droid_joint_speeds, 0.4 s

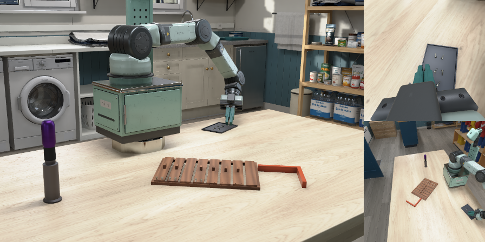R joints -103 80 -9 58 -12 81 155, 3 452 791, 45 -54 -71, -76 -64 1, 6. Camera 1345 -839 1243, -77 59 -24, 61 79 1

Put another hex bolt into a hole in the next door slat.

[0.46, -0.21, 0.14, 0.20, 0.00, -0.07, -0.42, 1.00]
